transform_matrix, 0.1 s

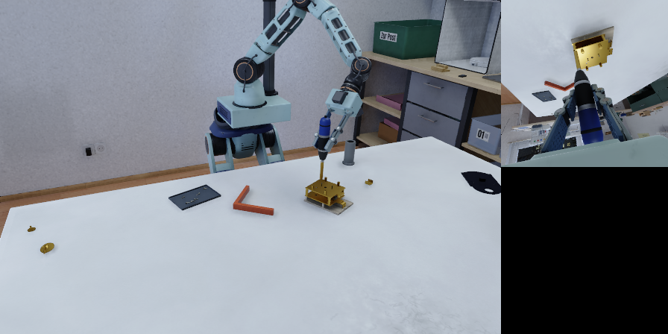R 554 55 183, 30 -62 -72, 90 44 0, 34. Base. Camera 1581 -581 663, -85 32 -43, 36 93 -1
matrix: -0.315 0.899 0.304 0.554 0.650 0.438 -0.621 0.055 -0.692 0.002 -0.722 0.183; gripper: 0.034
base: 0.000 0.000 0.000

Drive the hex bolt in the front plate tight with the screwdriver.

matrix: -0.313 0.899 0.306 0.555 0.650 0.437 -0.621 0.055 -0.693 0.005 -0.721 0.175; gripper: 0.020
